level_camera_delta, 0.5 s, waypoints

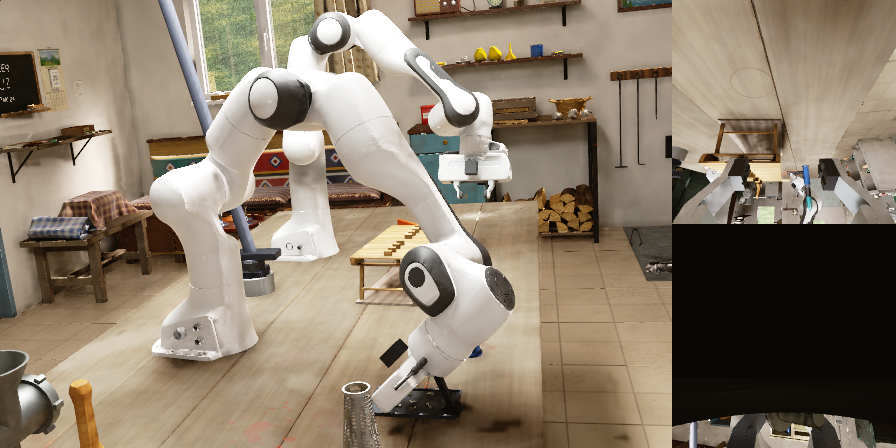R 36 560 1193, -63 70 33, -46 0 -89, 6. L 344 415 2100, -16 91 -39, 93 0 -38, 60. Camera 579, -2 22 98, 100 9 0

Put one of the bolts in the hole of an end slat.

R508443524506492495494 L500500500
